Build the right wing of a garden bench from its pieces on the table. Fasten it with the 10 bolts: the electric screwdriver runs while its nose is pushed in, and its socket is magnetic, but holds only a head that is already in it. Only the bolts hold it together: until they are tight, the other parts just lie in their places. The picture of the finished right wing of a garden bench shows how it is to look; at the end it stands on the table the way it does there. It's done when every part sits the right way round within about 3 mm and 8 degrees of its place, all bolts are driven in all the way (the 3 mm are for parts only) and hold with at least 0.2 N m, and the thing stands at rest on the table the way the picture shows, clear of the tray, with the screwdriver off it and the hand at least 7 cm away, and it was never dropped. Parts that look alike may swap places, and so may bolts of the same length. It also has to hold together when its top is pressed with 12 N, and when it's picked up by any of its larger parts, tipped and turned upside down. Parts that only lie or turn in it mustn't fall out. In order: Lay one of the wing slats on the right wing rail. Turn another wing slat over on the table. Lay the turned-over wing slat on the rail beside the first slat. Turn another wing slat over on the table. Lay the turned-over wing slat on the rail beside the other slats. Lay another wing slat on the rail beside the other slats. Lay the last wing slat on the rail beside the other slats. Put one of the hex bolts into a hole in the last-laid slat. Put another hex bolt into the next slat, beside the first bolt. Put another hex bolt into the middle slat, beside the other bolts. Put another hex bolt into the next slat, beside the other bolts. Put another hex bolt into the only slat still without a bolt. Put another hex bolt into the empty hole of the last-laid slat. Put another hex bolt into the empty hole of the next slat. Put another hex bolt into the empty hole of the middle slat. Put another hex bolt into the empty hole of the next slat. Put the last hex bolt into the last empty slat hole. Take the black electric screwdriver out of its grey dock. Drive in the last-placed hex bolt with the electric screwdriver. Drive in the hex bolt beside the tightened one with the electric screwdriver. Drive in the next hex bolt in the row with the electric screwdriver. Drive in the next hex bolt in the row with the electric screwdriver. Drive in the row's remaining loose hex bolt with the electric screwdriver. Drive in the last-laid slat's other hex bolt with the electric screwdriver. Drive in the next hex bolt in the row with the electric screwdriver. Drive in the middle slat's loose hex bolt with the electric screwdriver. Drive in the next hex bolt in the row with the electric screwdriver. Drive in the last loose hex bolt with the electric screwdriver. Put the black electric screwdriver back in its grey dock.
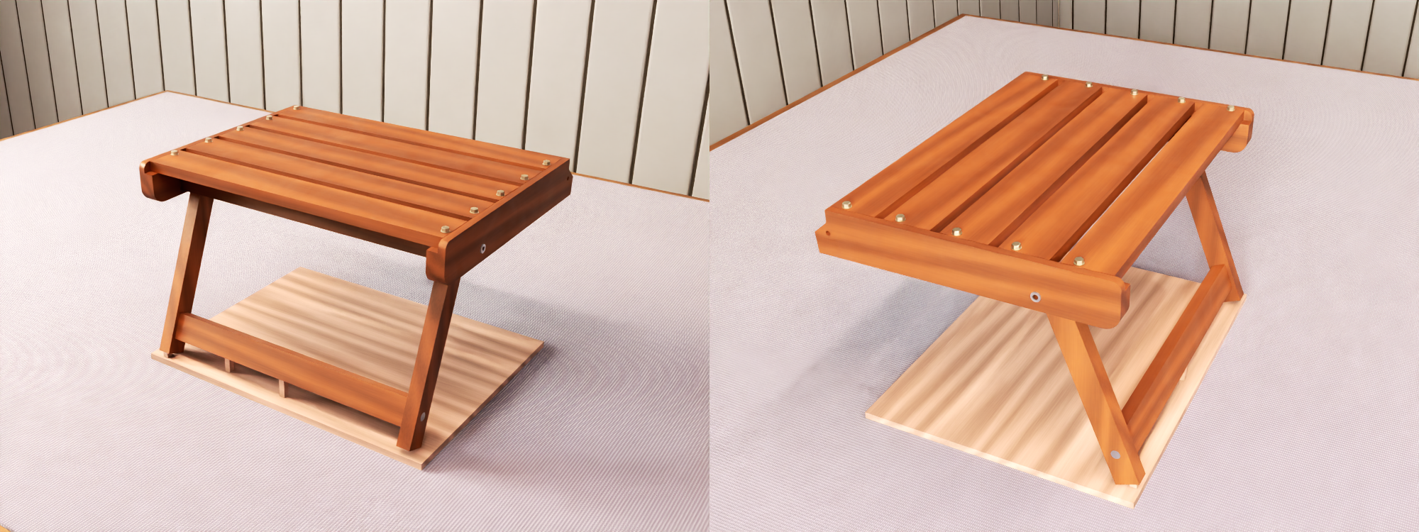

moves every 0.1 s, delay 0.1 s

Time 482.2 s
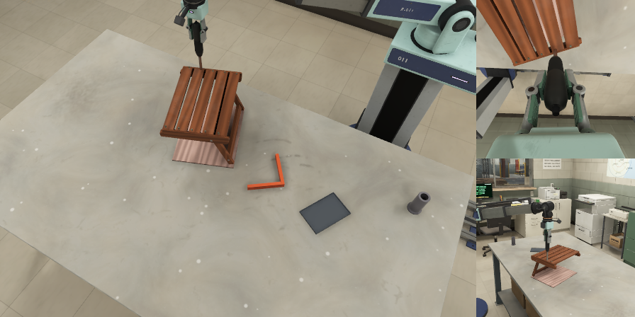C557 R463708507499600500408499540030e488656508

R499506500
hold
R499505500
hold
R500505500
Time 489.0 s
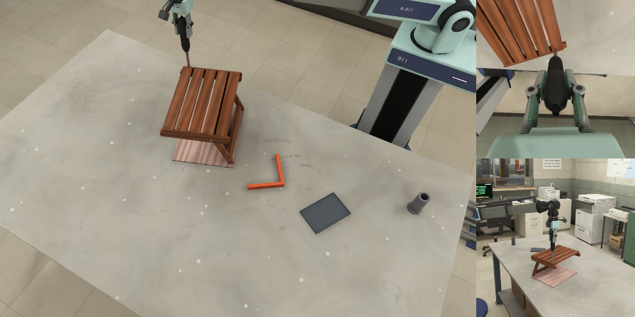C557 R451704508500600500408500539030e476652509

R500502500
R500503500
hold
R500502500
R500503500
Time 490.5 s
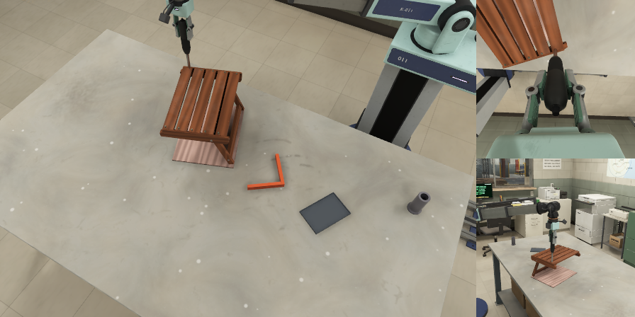C557 R451707508500600501408500539030e476655509

hold
hold
hold
R500504500
R500505501
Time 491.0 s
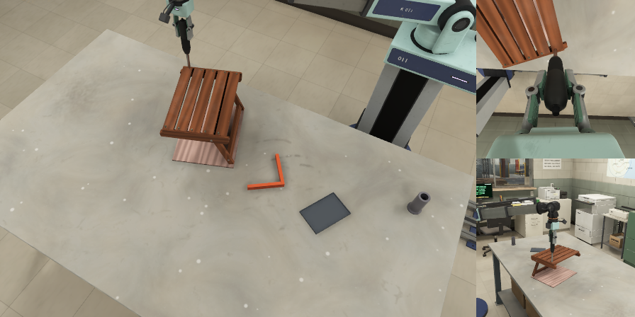C557 R451706508500600501408500539030e476655509

hold
hold
R500504500
R500505500
hold
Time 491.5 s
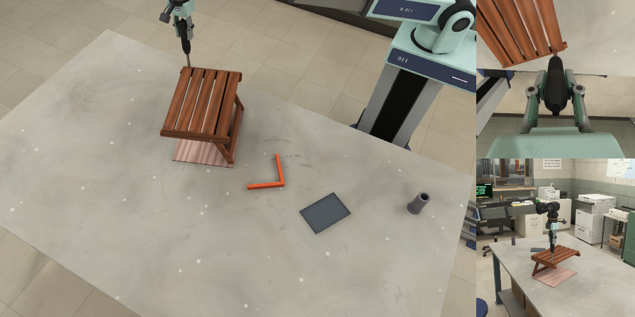C557 R452707508500600500408500539030e477655510

R500505500
hold
R500505500
hold
R500505500
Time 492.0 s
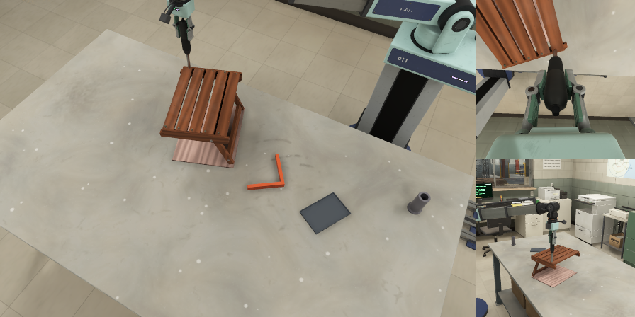C557 R452707508500600500408499539030e477655510

hold
R500506500
hold
hold
hold
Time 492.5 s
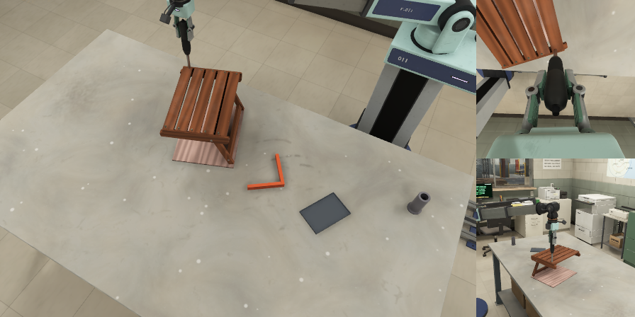C557 R452708508499600500408499539030e477656510

hold
hold
R499506500
hold
hold
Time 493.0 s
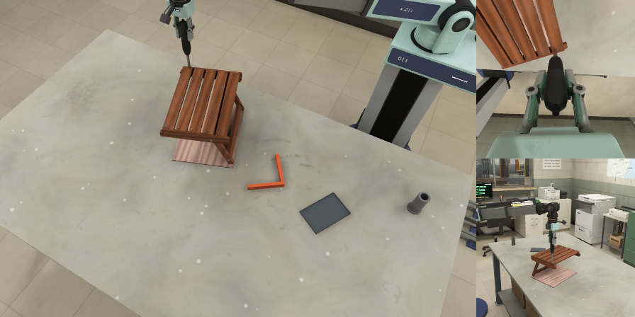C557 R452708508499600500408499539030e477656510

R500505500
hold
R500505500
hold
hold
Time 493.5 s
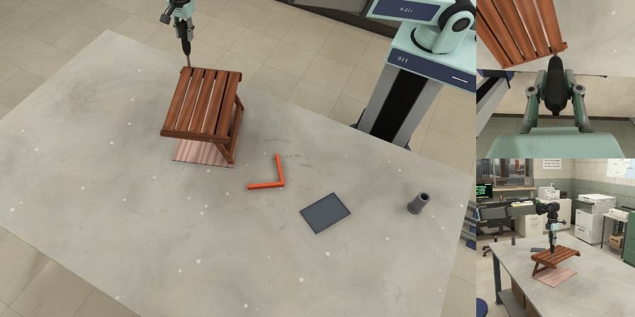C557 R452708508499600500408499539030e477656510

R500506500
hold
hold
hold
hold
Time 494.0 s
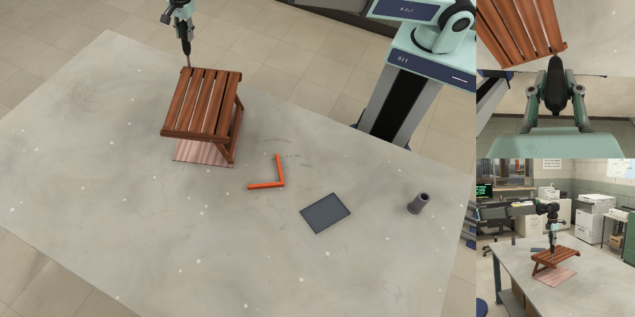C557 R452708508499600500408499539030e477656510

hold
hold
R499506500
hold
hold
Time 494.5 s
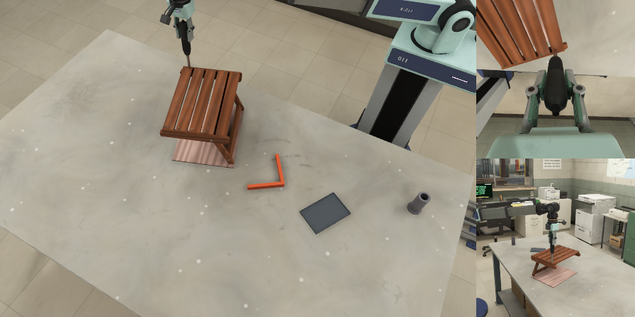C557 R452708508499600500408499539030e477656510

hold
hold
hold
R500506500
hold
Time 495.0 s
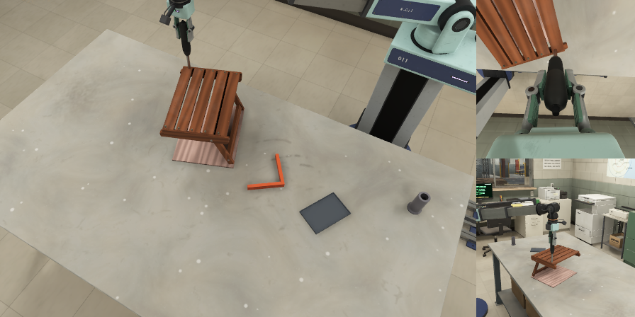C557 R452708508500600500408500539030e477656510

hold
hold
hold
hold
hold
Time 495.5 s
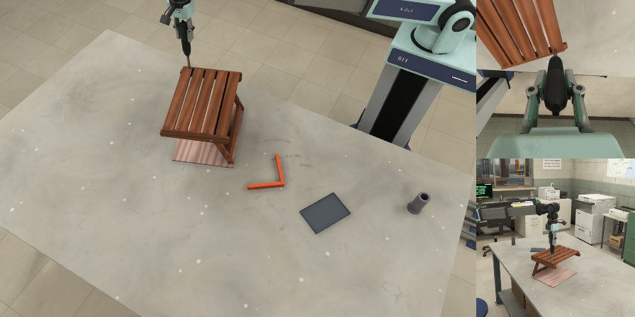C557 R452709508500600500408499539030e477657510

R500506500
hold
hold
hold
hold
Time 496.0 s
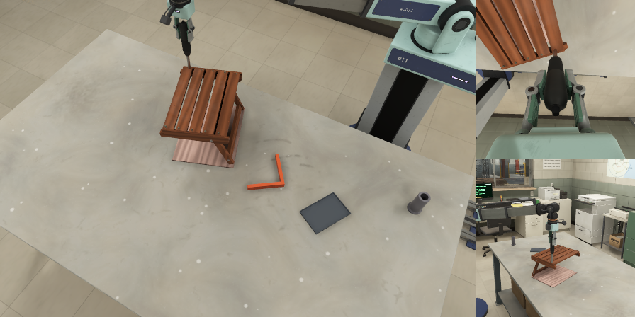C557 R452709508499600500408499539030e477657510

hold
hold
hold
hold
hold
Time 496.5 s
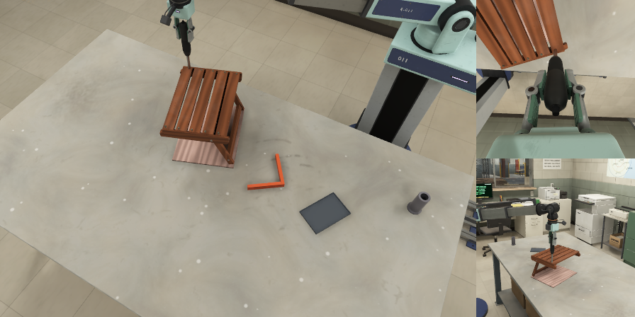C557 R452709508499600500408499539030e477657510

hold
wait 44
R500494500
R500480500
R500479500
R501484500
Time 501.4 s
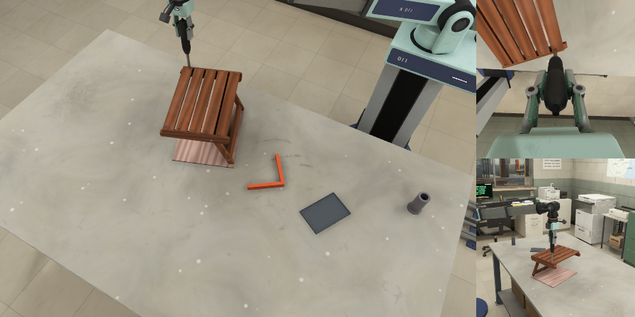C557 R451705508500600500408500539030e477655510

hold
hold
hold
hold
hold
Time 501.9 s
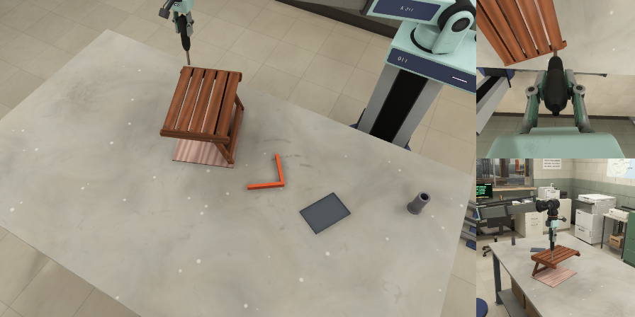C557 R452703508500600500408500539030e477651510

hold
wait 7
R500499499
R498497493
R496495485
R493493471
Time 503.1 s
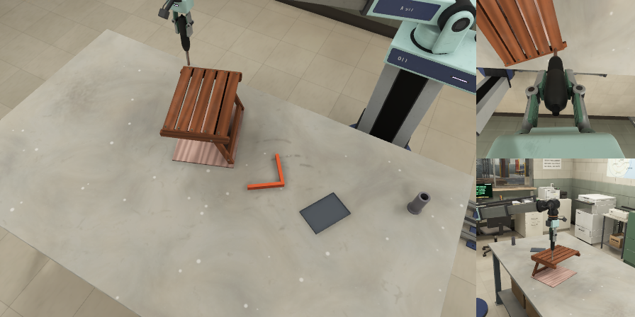C557 R451703507500600500408500539030e477651509

R491493460
R489492450
R488493446
R487493443
R487493442499500501500
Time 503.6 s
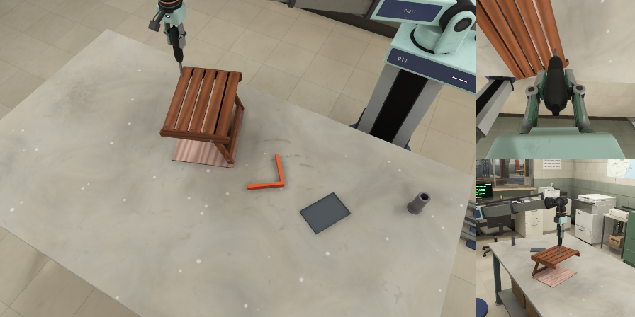C557 R447700488500600501408500539030e472648493

R488493440
R488492441
R489492441
R489492442500500500500
R490494443
